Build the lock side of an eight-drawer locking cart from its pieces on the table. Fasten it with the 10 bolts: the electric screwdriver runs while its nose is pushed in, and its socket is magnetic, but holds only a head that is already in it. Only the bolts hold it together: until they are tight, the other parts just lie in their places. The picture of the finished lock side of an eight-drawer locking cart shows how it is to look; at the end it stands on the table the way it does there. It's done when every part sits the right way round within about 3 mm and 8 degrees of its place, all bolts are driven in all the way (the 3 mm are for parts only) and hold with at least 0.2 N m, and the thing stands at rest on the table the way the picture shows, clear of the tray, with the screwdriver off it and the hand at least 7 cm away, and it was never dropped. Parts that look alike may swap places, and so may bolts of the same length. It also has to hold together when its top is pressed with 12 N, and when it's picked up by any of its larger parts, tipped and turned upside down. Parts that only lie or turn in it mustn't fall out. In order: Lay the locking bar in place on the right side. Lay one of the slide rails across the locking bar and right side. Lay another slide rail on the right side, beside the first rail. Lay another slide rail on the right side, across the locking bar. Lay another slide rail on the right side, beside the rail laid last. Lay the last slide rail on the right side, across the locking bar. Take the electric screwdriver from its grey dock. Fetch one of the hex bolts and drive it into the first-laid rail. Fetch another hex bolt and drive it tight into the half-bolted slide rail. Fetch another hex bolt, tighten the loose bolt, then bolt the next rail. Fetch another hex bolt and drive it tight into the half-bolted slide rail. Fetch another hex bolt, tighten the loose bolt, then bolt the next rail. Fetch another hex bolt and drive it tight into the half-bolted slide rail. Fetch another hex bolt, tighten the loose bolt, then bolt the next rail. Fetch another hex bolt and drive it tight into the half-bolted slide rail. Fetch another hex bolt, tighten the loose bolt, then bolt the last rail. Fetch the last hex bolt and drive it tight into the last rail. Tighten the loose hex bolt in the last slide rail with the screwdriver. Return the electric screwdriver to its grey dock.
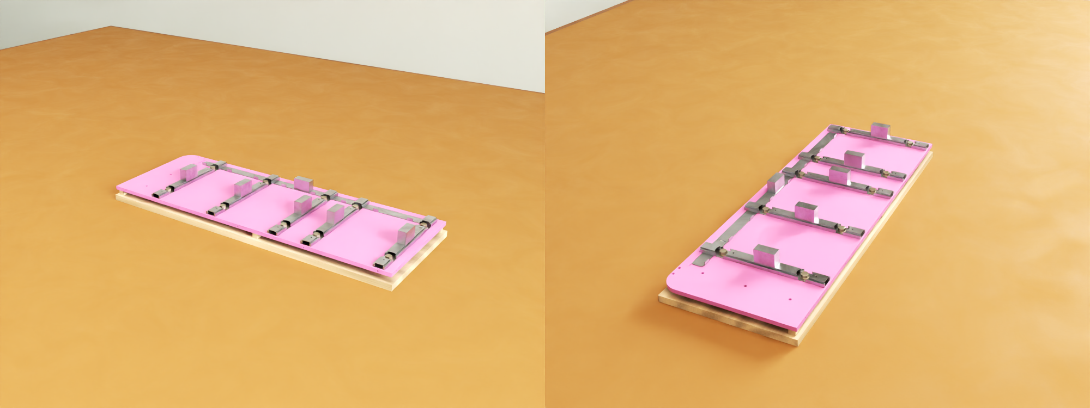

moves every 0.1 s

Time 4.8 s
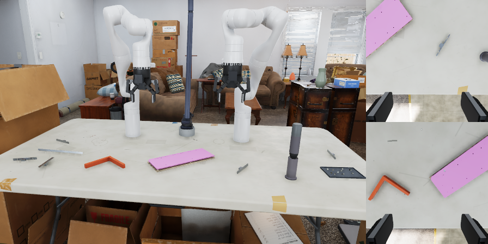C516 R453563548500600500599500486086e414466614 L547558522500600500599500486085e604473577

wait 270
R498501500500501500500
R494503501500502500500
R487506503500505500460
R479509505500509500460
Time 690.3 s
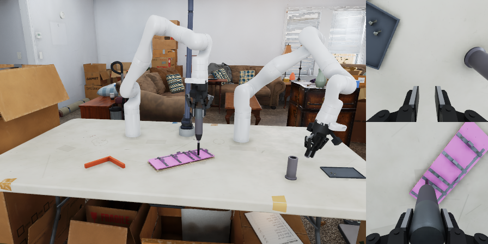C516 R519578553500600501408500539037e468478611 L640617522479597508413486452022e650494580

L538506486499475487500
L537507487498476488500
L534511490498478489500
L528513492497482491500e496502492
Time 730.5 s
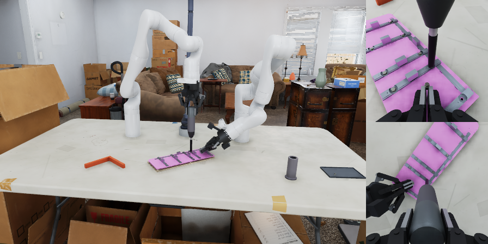C516 R510580569500600501408500539037e460470621 L523628564422561512515500599002e599504540

hold
hold
hold
R500502500
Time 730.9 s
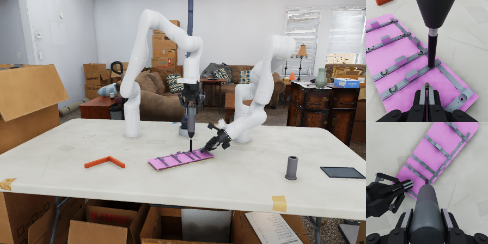C516 R510580569500600501408500539037e460470621 L523628564422561512515500599002e599504540

R500504500
R500505500
R500505500
R500506501
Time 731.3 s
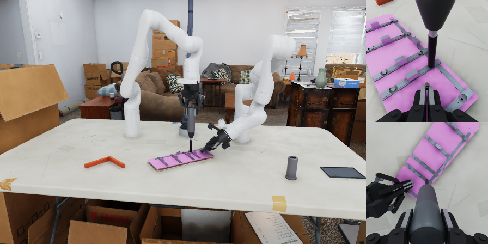C516 R510581569500600501408500539037e460471621 L523628564422561512515500599002e599504540

R500505501
hold
hold
R501504501
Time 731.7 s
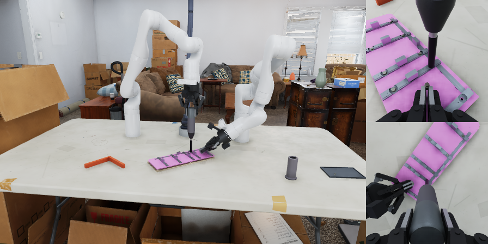C516 R510581569500600501408500539037e460471621 L523628564422561512515500599002e599504540

hold
hold
R500504500
hold
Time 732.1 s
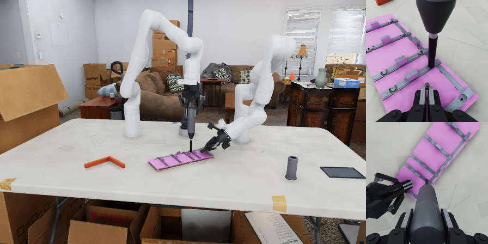C516 R511582569500600500408500539037e460471621 L523628564422561512515500599002e599504540

hold
R500504501
hold
R500504501
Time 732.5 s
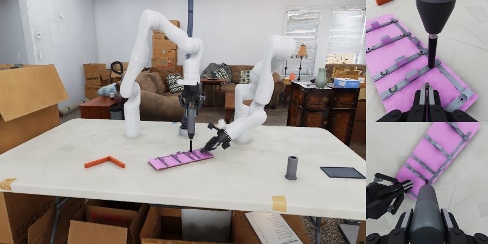C516 R511582569500600500408500539037e460471621 L523628564422561512515500599002e599504540

hold
hold
R501504501
hold
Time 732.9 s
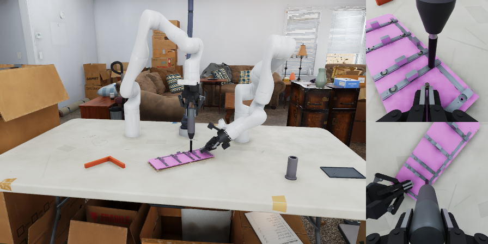C516 R511582569500600500408500539037e460471621 L523628564422561512515500599002e599504540

R501505501
hold
hold
hold
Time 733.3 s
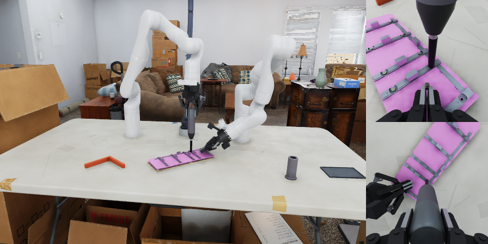C516 R511582569500600500408500539037e460471621 L523628564422561512515500599002e599504540

hold
hold
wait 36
R500501501
R500496500
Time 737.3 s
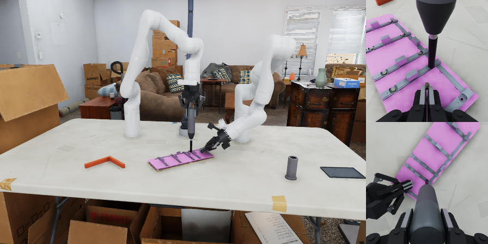C516 R511581569500600500408500539037e460471621 L523628564422561512515500599002e599504540

R500488500
R501477500
R502459501
R504449499 L500502500
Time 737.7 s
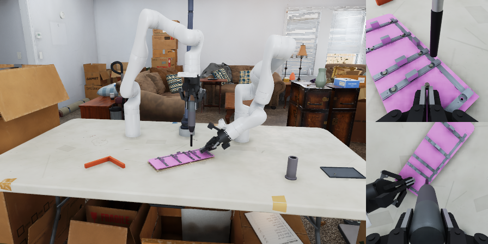C516 R511571569500600501408500539037e458469622 L523628564422561512515500599002e599503540

R511455498 L500499500
R524471495 L499495500501500501500
R530490495 L499489500502500504500
R523501496 L500484499503499508500
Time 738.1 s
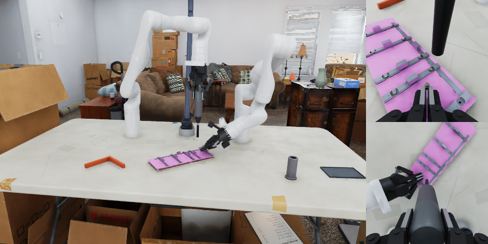C516 R520561567500600501408499539037e462471621 L523625564420558513514498599002e600502541

R512503497 L500481500505499512500
L499481500506499514500
L500483500506499513500
R500498499 L500488500504499509500
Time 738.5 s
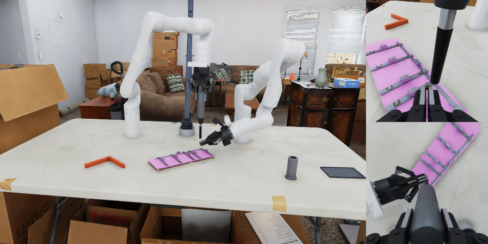C516 R522562567500600501408500539037e464473620 L523617564411543515513493599002e609507540

L500493500502499506500
L500498500501500503500
hold
hold
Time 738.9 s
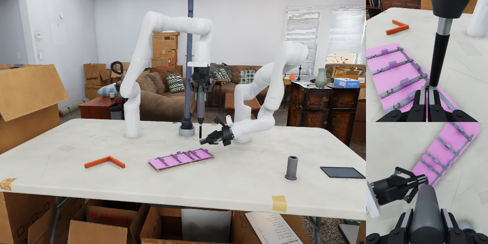C516 R522562567500600501408500539037e464473620 L523616564409539515513492599002e612510539

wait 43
R500499499500499500500
R499500496500496500500
R498501495500495500500
R498502496500494500500
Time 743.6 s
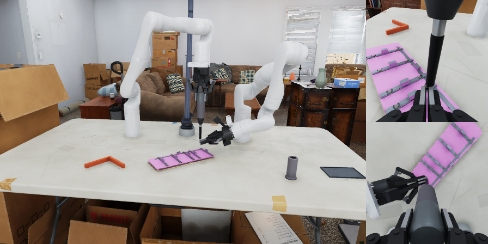C516 R522562566500600501407500536037e464473619 L523616564409539515513492599002e612510539

R499502499500495500500 L500499500
R500502500
R500501500500497500500
R500501500500493500500
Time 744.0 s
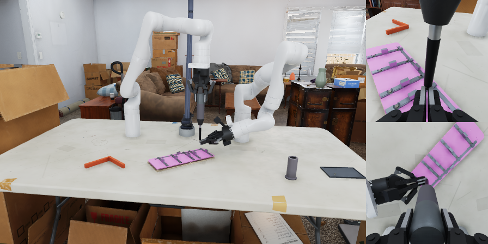C516 R521563565500600501404500530037e464473618 L523617564409540515513492599002e612509539

R500501500500490500500
R499501500500488500500
R499500500500488500500
R499500500500489500500
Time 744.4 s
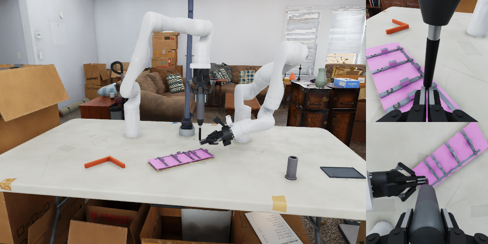C516 R521563565500600501401500514037e463473617 L523616564409539516513492599002e612510539

R500499500500492500500
R500499501500496500500
R500499500
hold
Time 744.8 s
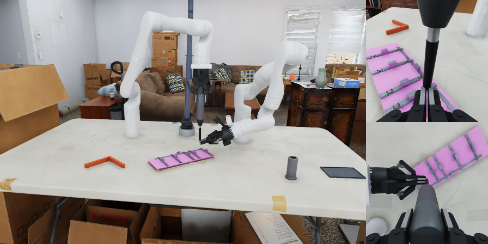C516 R521563566500600501400500507037e462473617 L523616564409539515513492599002e612509539

hold
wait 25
L500500500500500500514
L500500500500500500504
hold
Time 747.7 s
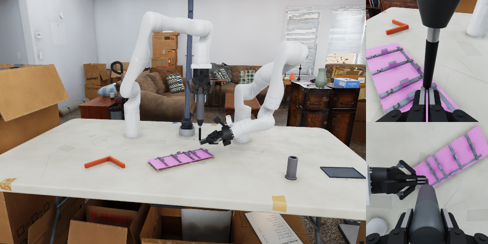C516 R521564566500600501400500507037e463473617 L523616564409539515513492599011e612509539

hold
L502499500
L507497499e495494502
L515495497499500499500e488488505
